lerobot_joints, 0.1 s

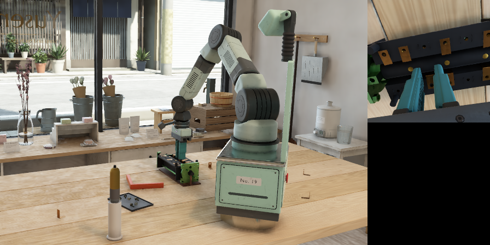R joints 61 51 22 106 -36 30 125, 341 -357 94, 1 0 -100, 66 -75 1, 19. Camera -153 1513 623, 25 -95 -20, -97 -26 3
{"j1.pos": 60.5, "j2.pos": 51.0, "j3.pos": 22.1, "j4.pos": 106.2, "j5.pos": -36.0, "j6.pos": 29.5, "j7.pos": 124.7, "grip.pos": 21}

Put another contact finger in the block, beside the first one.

{"j1.pos": 60.0, "j2.pos": 51.0, "j3.pos": 21.7, "j4.pos": 106.2, "j5.pos": -36.2, "j6.pos": 29.5, "j7.pos": 125.1, "grip.pos": 21}
